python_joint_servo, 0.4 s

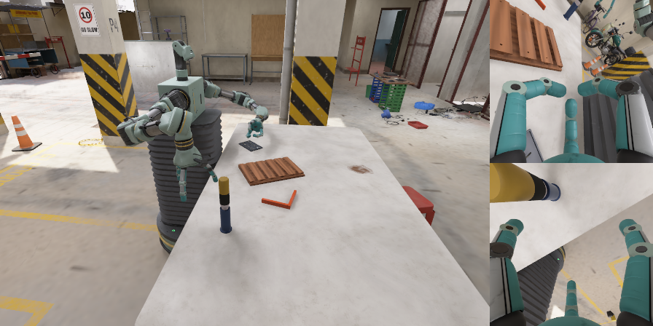R joints 117 97 -96 80 -144 134 -94, 289 -689 207, 7 3 -100, -90 -44 -7, 142, tips 0 -82 146, 71 41 147, -70 41 146. L joints 62 43 -81 103 -55 53 -107, 414 5 129, -22 -93 -30, -30 -23 93, 19, tips 0 19 130, 15 -8 129, -14 -9 129. Torso joints 301. Base. Camera 585 -1430 702, -13 88 -47, 99 14 0
right.servo_j([2.044, 1.692, -1.684, 1.392, -2.520, 2.341, -1.632])
right.gripper.move(0.142)
right.move_thumb(0.000, -0.082, 0.146)
right.move_index(0.071, 0.041, 0.147)
right.move_middle(-0.070, 0.041, 0.146)
left.servo_j([1.090, 0.758, -1.410, 1.794, -0.959, 0.917, -1.876])
left.gripper.move(0.019)
left.move_thumb(0.000, 0.019, 0.130)
left.move_index(0.015, -0.008, 0.129)
left.move_middle(-0.014, -0.009, 0.129)
torso.move(0.301)
base.move(0.000, 0.000, 0.000)

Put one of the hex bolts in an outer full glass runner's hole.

right.servo_j([2.045, 1.695, -1.687, 1.394, -2.516, 2.335, -1.629])
right.move_thumb(0.000, -0.083, 0.147)
right.move_index(0.071, 0.041, 0.146)
right.move_middle(-0.071, 0.041, 0.146)
left.servo_j([1.492, 0.694, -1.631, 1.771, -1.384, 1.404, -2.269])
left.gripper.move(0.008)
left.move_thumb(0.000, 0.013, 0.129)
left.move_index(0.009, -0.005, 0.127)
left.move_middle(-0.009, -0.005, 0.127)
torso.move(0.302)
